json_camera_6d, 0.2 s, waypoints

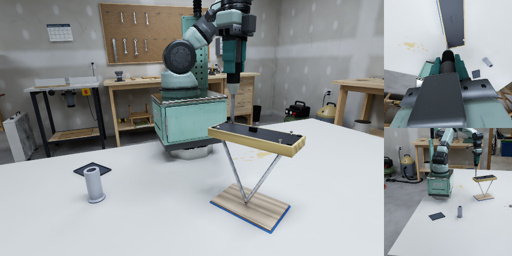R 105 -151 540, 3 95 30, -67 24 -70, 33. Camera 370, -4 -95 -30
{"arm": {"position": [0.105, -0.151, 0.540], "rotation": [0.742, 0.182, -0.645, -0.670, 0.239, -0.703], "gripper": 0.033}}

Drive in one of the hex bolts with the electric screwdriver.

{"arm": {"position": [0.106, -0.147, 0.542], "rotation": [0.743, 0.189, -0.643, -0.669, 0.246, -0.701], "gripper": 0.000}}
